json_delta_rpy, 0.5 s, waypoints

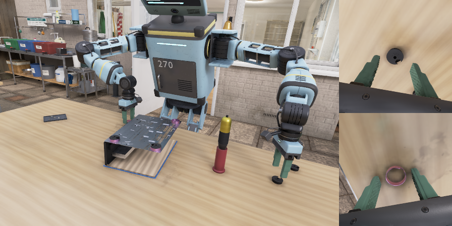R 308 -161 20, 0 1 -100, 100 2 0, 58. L 443 600 54, 0 1 -100, -92 -39 0, 58. Base. Camera 1206 522 480, -84 -41 -35, -45 89 5

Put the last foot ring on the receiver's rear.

{"right": {"position": {"x": 0.3, "y": 0.1, "z": -6.2}, "rotation": {"roll": -0.1, "pitch": 0.0, "yaw": 0.0}}, "left": {"position": {"x": 0.0, "y": 0.2, "z": -0.1}}}
